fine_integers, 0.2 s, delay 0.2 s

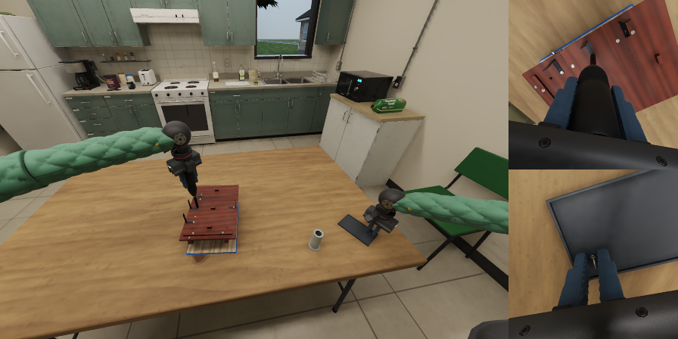R 536 -622 778, -1 0 -100, 90 43 -1, 12. L 722 149 1027, 1 1 -100, 64 -77 0, 36. Base. Camera 148 -18 1491, 79 -13 -60, -16 -99 0
53573,-62180,77762,-16756,-26502,62,1208,72232,14882,102656,-29500,-10736,-153,3600,0,0,0

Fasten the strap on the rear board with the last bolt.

53746,-62689,77695,-16790,-26559,6,1208,72265,14889,102807,-29516,-10744,-163,2606,-1,0,-3
